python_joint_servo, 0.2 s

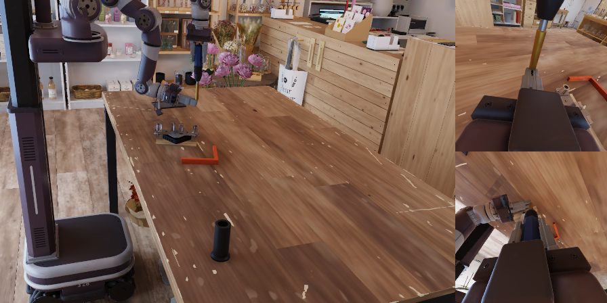R joints -15 33 24 78 1 43 -46, 503 -70 1065, 1 1 -100, 87 -49 0, 34. L joints -31 87 20 84 0 -90 0, 493 -67 882, 84 -50 -20, -51 -86 0, 2. Torso joints 847. Base. Camera -26 -1707 1426, 35 84 -40, 93 -36 7
right.servo_j([-0.259, 0.581, 0.421, 1.367, 0.018, 0.756, -0.804])
right.gripper.move(0.034)
left.servo_j([-0.539, 1.512, 0.355, 1.470, -0.001, -1.575, 0.005])
left.gripper.move(0.002)
torso.move(0.847)
base.move(0.000, 0.000, 0.000)

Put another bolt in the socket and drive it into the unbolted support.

right.servo_j([-0.258, 0.575, 0.422, 1.372, 0.026, 0.754, -0.811])
right.gripper.move(0.024)
left.servo_j([-0.540, 1.512, 0.357, 1.470, 0.002, -1.583, 0.005])
left.gripper.move(0.000)
